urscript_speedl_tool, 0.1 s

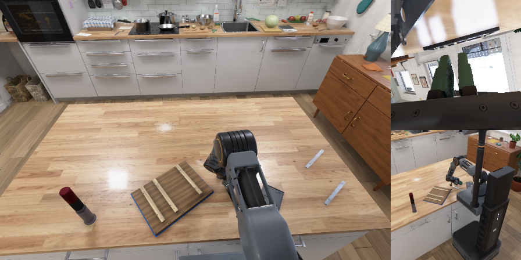R 229 783 461, 79 52 -33, 44 -10 89, 10. Base. Camera 829, 0 68 73, 100 0 0

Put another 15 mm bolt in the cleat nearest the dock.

speedl(in_tool([-0.050, 0.061, 0.091, 0.14, -0.08, -0.23]), a=5)
rq_move(227)
set_base([0.000, 0.000, 0.00])
